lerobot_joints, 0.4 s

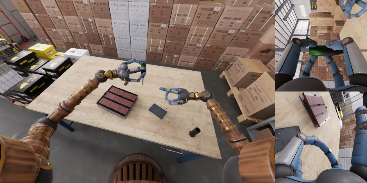R joints 91 45 -95 109 102 -62 9, 609 -225 182, 31 86 -39, 94 -21 27, 0, tips 0 -5 161, 128 0 171, 0 6 160, -128 0 171. L joints 57 50 -84 113 107 -32 -3, 681 -37 398, 29 -96 -2, -69 -20 -70, 42, tips 0 32 177, 32 1 177, -1 -29 177, -30 -1 177. Torso joints 356. Base. Head 0 50. Camera 113 -1 835, 64 0 -77, 0 -100 0
{"right_j1.pos": 91.3, "right_j2.pos": 44.7, "right_j3.pos": -95.3, "right_j4.pos": 109.4, "right_j5.pos": 102.4, "right_j6.pos": -62.4, "right_j7.pos": 8.7, "right_grip.pos": 0, "right_thumb_x.pos": 0.0, "right_thumb_y.pos": -5.5, "right_thumb_z.pos": 160.7, "right_index_x.pos": 127.7, "right_index_y.pos": -0.1, "right_index_z.pos": 171.4, "right_middle_x.pos": 0.1, "right_middle_y.pos": 5.7, "right_middle_z.pos": 160.4, "right_ring_x.pos": -127.8, "right_ring_y.pos": 0.0, "right_ring_z.pos": 170.9, "left_j1.pos": 56.5, "left_j2.pos": 50.4, "left_j3.pos": -83.6, "left_j4.pos": 113.4, "left_j5.pos": 107.3, "left_j6.pos": -31.6, "left_j7.pos": -3.2, "left_grip.pos": 21, "left_thumb_x.pos": 0.0, "left_thumb_y.pos": 32.2, "left_thumb_z.pos": 176.9, "left_index_x.pos": 31.6, "left_index_y.pos": 1.2, "left_index_z.pos": 177.2, "left_middle_x.pos": -1.3, "left_middle_y.pos": -29.3, "left_middle_z.pos": 177.1, "left_ring_x.pos": -30.1, "left_ring_y.pos": -1.1, "left_ring_z.pos": 177.1, "t1.pos": 355.5, "forward.pos": 0.0, "left.pos": 0.0, "turn_left.pos": 0.0, "pan.pos": 0.0, "tilt.pos": 50.1}

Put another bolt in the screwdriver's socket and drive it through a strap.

{"right_j1.pos": 82.4, "right_j2.pos": 58.5, "right_j3.pos": -98.8, "right_j4.pos": 113.4, "right_j5.pos": 83.3, "right_j6.pos": -64.9, "right_j7.pos": 16.6, "right_grip.pos": 5, "right_thumb_x.pos": 0.0, "right_thumb_y.pos": -15.1, "right_thumb_z.pos": 163.2, "right_index_x.pos": 145.9, "right_index_y.pos": -0.1, "right_index_z.pos": 157.3, "right_middle_x.pos": 0.1, "right_middle_y.pos": 15.1, "right_middle_z.pos": 163.0, "right_ring_x.pos": -145.7, "right_ring_y.pos": 0.0, "right_ring_z.pos": 157.4, "left_j1.pos": 59.4, "left_j2.pos": 46.1, "left_j3.pos": -78.5, "left_j4.pos": 104.6, "left_j5.pos": 115.7, "left_j6.pos": -42.7, "left_j7.pos": -15.7, "left_grip.pos": 14, "left_thumb_x.pos": -3.0, "left_thumb_y.pos": 9.3, "left_thumb_z.pos": 165.0, "left_index_x.pos": -0.2, "left_index_y.pos": -17.7, "left_index_z.pos": 157.2, "left_middle_x.pos": 17.7, "left_middle_y.pos": 2.7, "left_middle_z.pos": 156.1, "left_ring_x.pos": 1.7, "left_ring_y.pos": 17.9, "left_ring_z.pos": 156.7, "t1.pos": 354.6, "forward.pos": 0.0, "left.pos": 0.0, "turn_left.pos": 0.0, "pan.pos": -0.1, "tilt.pos": 50.2}
